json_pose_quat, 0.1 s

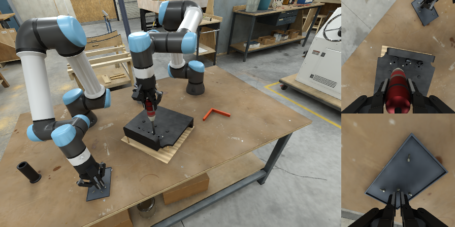R 579 -378 33, 23 13 -96, -46 89 1, 8. L 470 -71 283, 0 0 -100, -72 -69 0, 37. Camera 1076 -218 724, -72 29 -63, 41 91 -5
{"right": {"position": [0.579, -0.378, 0.033], "rotation": [0.129, -0.235, 0.963, 0.034], "gripper": 0.008}, "left": {"position": [0.470, -0.071, 0.283], "rotation": [0.003, -0.920, 0.392, 0.000], "gripper": 0.037}}

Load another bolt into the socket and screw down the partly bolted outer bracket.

{"right": {"position": [0.580, -0.377, 0.031], "gripper": 0.009}, "left": {"position": [0.470, -0.071, 0.284], "gripper": 0.027}}
